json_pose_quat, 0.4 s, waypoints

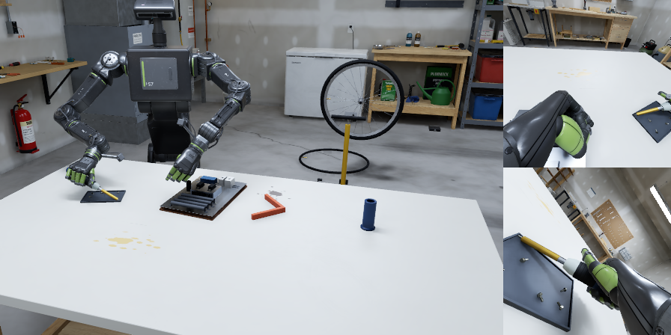R 600 -250 790, 40 -29 -87, 90 -2 43, 0, tips 65 97 78, 21 30 72, 5 28 62, -11 28 57, -27 37 70. L 638 95 858, -17 -61 -77, -98 15 10, 0, tips 21 -44 80, 17 -47 124, 6 -44 74, -10 -40 66, -22 -38 60. Base. Camera 2140 333 1476, -93 4 -36, 4 100 0
{"right": {"position": [0.600, -0.250, 0.790], "rotation": [0.252, 0.714, 0.651, 0.051], "gripper": 0.000, "thumb": [0.065, 0.097, 0.078], "index": [0.021, 0.030, 0.072], "middle": [0.005, 0.028, 0.062], "ring": [-0.011, 0.028, 0.057], "little": [-0.027, 0.037, 0.070]}, "left": {"position": [0.638, 0.095, 0.858], "rotation": [0.285, 0.626, -0.702, 0.183], "gripper": 0.000, "thumb": [0.021, -0.044, 0.080], "index": [0.017, -0.047, 0.124], "middle": [0.006, -0.044, 0.074], "ring": [-0.010, -0.040, 0.066], "little": [-0.022, -0.038, 0.060]}, "base": [0.000, 0.000, 0.000]}

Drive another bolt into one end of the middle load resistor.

{"right": {"position": [0.596, -0.249, 0.789], "rotation": [0.224, 0.732, 0.643, 0.023], "thumb": [0.064, 0.096, 0.080], "index": [0.021, 0.030, 0.069], "middle": [0.005, 0.031, 0.059], "ring": [-0.011, 0.030, 0.054], "little": [-0.027, 0.039, 0.068]}, "left": {"position": [0.638, 0.095, 0.857], "thumb": [0.022, -0.044, 0.080], "middle": [0.006, -0.043, 0.075], "ring": [-0.010, -0.040, 0.065]}}
